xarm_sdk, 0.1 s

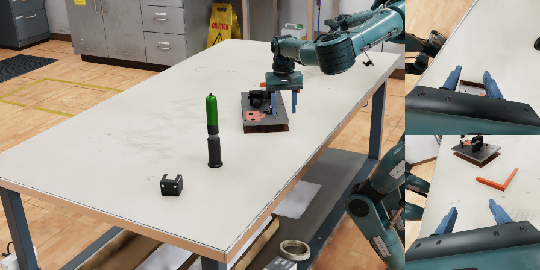R 474 -336 94, 5 84 -54, 100 -5 1, 73. L 368 329 132, 0 0 -100, 87 49 -1, 50. Base. Camera -263 1748 776, 50 -75 -42, -85 -53 -7
right.set_servo_cartesian([474.0, -336.4, 93.9, 179.1, -57.1, 87.8])
right.set_gripper_position(563)
left.set_servo_cartesian([368.0, 328.7, 132.0, -179.7, 0.1, 119.4])
left.set_gripper_position(389)
base.move(0.0, 0.0, 0.0)

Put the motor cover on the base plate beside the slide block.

right.set_servo_cartesian([474.1, -337.0, 93.6, 179.1, -57.2, 87.9])
left.set_servo_cartesian([368.0, 328.2, 132.2, -179.7, 0.0, 119.4])
base.move(0.0, -28.1, 0.0)
